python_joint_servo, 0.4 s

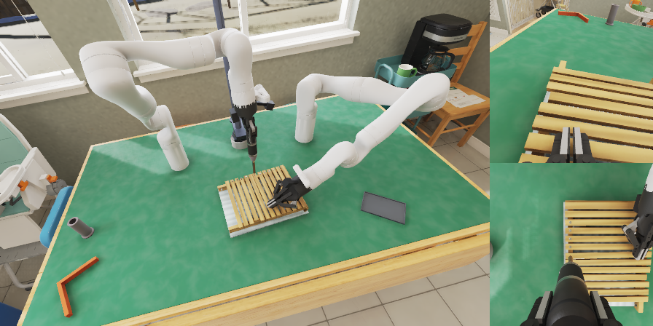R joints 5 43 -92 96 -136 -83 -7, 280 9 276, 1 6 -100, 100 7 1, 36. L joints -36 79 -62 119 4 4 82, 452 43 69, 7 -86 -50, -98 -17 15, 3. Camera 908 -95 795, -69 8 -72, 21 97 -10
right.servo_j([0.093, 0.750, -1.603, 1.682, -2.370, -1.455, -0.119])
right.gripper.move(0.036)
left.servo_j([-0.636, 1.372, -1.082, 2.078, 0.073, 0.070, 1.425])
left.gripper.move(0.003)

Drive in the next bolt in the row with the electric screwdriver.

right.servo_j([0.093, 0.751, -1.601, 1.685, -2.369, -1.452, -0.121])
right.gripper.move(0.027)
left.servo_j([-0.631, 1.372, -1.076, 2.076, 0.071, 0.069, 1.422])
left.gripper.move(0.007)
